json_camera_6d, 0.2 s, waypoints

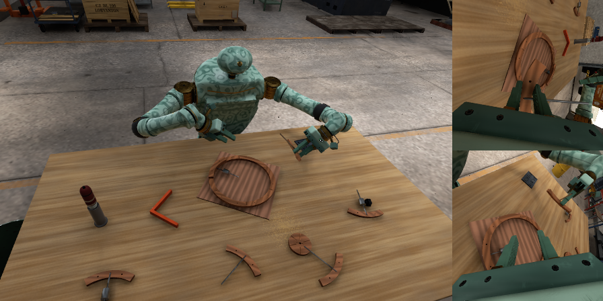R 11 -50 1038, 71 37 60, 68 -16 -71, 40. L 314 11 1072, -72 60 34, -69 -62 -36, 23. Base. Camera 1631, 6 -74 -66
{"right": {"position": [0.011, -0.050, 1.038], "rotation": [0.169, -0.916, 0.364, 0.685, -0.157, -0.712], "gripper": 0.040}, "left": {"position": [0.314, 0.011, 1.072], "rotation": [0.011, 0.495, -0.869, -0.691, -0.624, -0.364], "gripper": 0.023}, "base": [0.000, 0.000, 0.000]}

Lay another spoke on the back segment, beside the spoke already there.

{"right": {"position": [0.034, -0.078, 1.012], "rotation": [0.037, -0.964, 0.263, 0.485, -0.213, -0.848], "gripper": 0.040}, "left": {"position": [0.232, -0.033, 1.034], "rotation": [0.221, 0.659, -0.719, -0.354, -0.633, -0.689], "gripper": 0.000}, "base": [0.000, 0.000, 0.000]}
